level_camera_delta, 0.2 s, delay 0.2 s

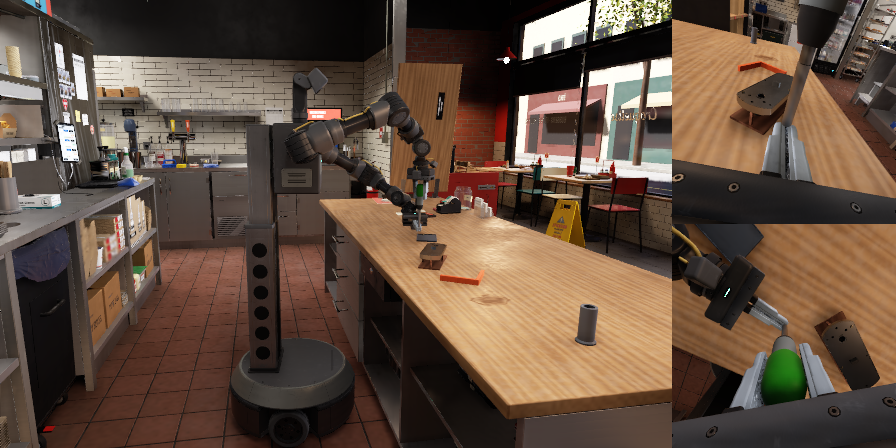R 365 272 1993, 2 100 3, 77 0 -64, 35. L 364 416 2003, 1 23 -97, -100 0 -1, 1. Base. Camera 1272, 0 19 98, 100 0 0

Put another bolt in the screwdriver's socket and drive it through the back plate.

R500500500500500500465 L500500500500500500510 B500500500
